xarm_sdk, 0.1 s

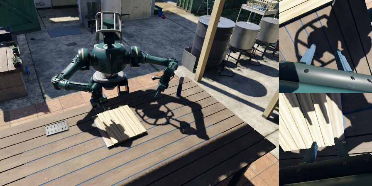R 474 -115 91, -3 13 -99, 28 -95 -13, 47. L 441 304 173, -10 -28 -96, -94 34 0, 54. Base. Camera 1575 -143 1104, -76 21 -61, 22 97 6
right.set_servo_cartesian([473.7, -115.4, 91.1, -172.4, -0.4, 16.6])
right.set_gripper_position(361)
left.set_servo_cartesian([440.9, 304.4, 172.7, -179.8, -17.2, -110.0])
left.set_gripper_position(420)
base.move(0.0, 0.0, 0.0)

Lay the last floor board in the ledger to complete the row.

right.set_servo_cartesian([473.9, -115.4, 94.9, -172.4, -0.4, 16.6])
left.set_servo_cartesian([440.9, 304.3, 172.7, -179.8, -17.3, -109.9])
base.move(-0.1, 0.0, 0.0)
